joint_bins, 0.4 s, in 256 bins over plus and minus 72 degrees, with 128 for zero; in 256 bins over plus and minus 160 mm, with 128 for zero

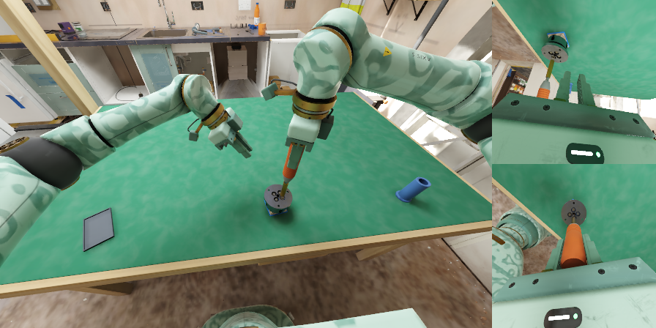R joints 105 40 -78 116 -126 128 152, 436 -152 249, 0 0 -100, 87 -49 0, 33. L joints 91 17 -77 77 -98 84 107, 534 -51 187, -16 -59 -79, 97 -26 0, 15. Torso joints 252. Base. Camera 182 -9 524, 67 -7 -74, -11 -99 0

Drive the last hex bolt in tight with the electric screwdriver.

128 129 128 129 128 128 128 0 128 128 128 128 128 128 128 34 128 128 128 128
